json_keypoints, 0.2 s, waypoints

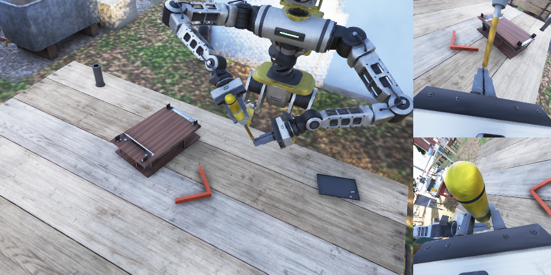R 501 -30 256, 49 71 -51, 51 -70 -50, 33. L 456 37 130, 43 -74 -52, -87 -50 -1, 2. Base. Camera 1273 182 921, -66 -28 -70, -44 90 6
{"right": {"points": [442.5, -115.0, 316.4, 487.5, -10.9, 269.0, 514.6, -48.3, 242.5]}, "left": {"points": [405.3, 125.7, 191.9, 447.0, 31.3, 129.6, 465.9, 42.1, 129.7]}, "base": [0.0, 0.0, 0.000]}

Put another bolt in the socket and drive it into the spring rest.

{"right": {"points": [442.3, -115.4, 317.3, 489.9, -14.7, 267.7, 512.2, -45.3, 246.0]}, "left": {"points": [399.1, 135.9, 196.0, 441.5, 42.0, 133.6, 458.9, 51.9, 133.7]}}
